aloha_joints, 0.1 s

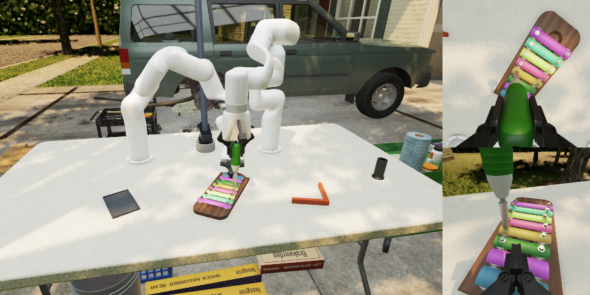R joints 82 37 -2 119 -75 74 155, 342 67 805, 90 -27 -33, -29 -96 0, 0. L joints -7 -1 44 126 0 54 36, 424 64 942, 2 1 -100, 0 -100 -1, 35. Camera 1308 -144 1360, -90 16 -41, 17 99 0
[-0.125, -0.020, 0.760, 2.199, -0.004, 0.946, 0.636, 0.40, 1.434, 0.642, -0.032, 2.070, -1.303, 1.294, 2.700, 0.00]

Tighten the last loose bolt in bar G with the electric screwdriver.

[-0.124, -0.008, 0.761, 2.206, -0.014, 0.937, 0.644, 0.00, 1.430, 0.648, -0.031, 2.072, -1.305, 1.283, 2.701, 0.00]
